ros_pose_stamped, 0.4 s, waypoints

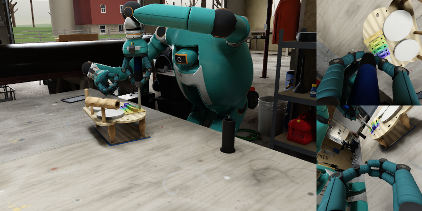R 472 -128 121, -8 95 -30, 66 -17 -73, 0, tips 0 -5 128, 12 5 130, -12 4 130. L 537 163 202, -5 1 -100, 69 -72 -4, 17, tips 0 18 145, 12 -18 146, -12 -14 147. Base. Camera 1105 1008 383, -59 -76 -26, -79 62 -3
right_pose: {position: {x: 0.4724, y: -0.1278, z: 0.1209}, orientation: {x: -0.744, y: -0.309, z: -0.180, w: 0.565}}
right_gripper: {position: 0.0000}
right_thumb: {thumb_x: 0.0000, thumb_y: -0.0053, thumb_z: 0.1282}
right_index: {index_x: 0.0115, index_y: 0.0051, index_z: 0.1297}
right_middle: {middle_x: -0.0115, middle_y: 0.0045, middle_z: 0.1297}
left_pose: {position: {x: 0.5374, y: 0.1629, z: 0.2017}, orientation: {x: -0.927, y: -0.374, z: 0.020, w: 0.012}}
left_gripper: {position: 0.0168}
left_thumb: {thumb_x: 0.0000, thumb_y: 0.0177, thumb_z: 0.1446}
left_index: {index_x: 0.0115, index_y: -0.0181, index_z: 0.1455}
left_middle: {middle_x: -0.0115, middle_y: -0.0142, middle_z: 0.1467}
base: {forward: 0.0000, left: 0.0000, turn_left: 0.000}

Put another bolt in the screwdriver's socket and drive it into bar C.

right_pose: {position: {x: 0.4728, y: -0.1279, z: 0.1209}, orientation: {x: -0.744, y: -0.309, z: -0.179, w: 0.565}}
right_thumb: {thumb_x: 0.0000, thumb_y: -0.0043, thumb_z: 0.1274}
right_index: {index_x: 0.0115, index_y: 0.0048, index_z: 0.1295}
right_middle: {middle_x: -0.0115, middle_y: 0.0031, middle_z: 0.1289}
left_pose: {position: {x: 0.5368, y: 0.1623, z: 0.2028}, orientation: {x: -0.927, y: -0.374, z: 0.023, w: 0.014}}
left_gripper: {position: 0.0020}
left_thumb: {thumb_x: 0.0000, thumb_y: -0.0083, thumb_z: 0.1306}
left_index: {index_x: 0.0115, index_y: 0.0091, index_z: 0.1317}
left_middle: {middle_x: -0.0115, middle_y: 0.0004, middle_z: 0.1408}
base: {forward: 0.0000, left: 0.0002, turn_left: 0.000}
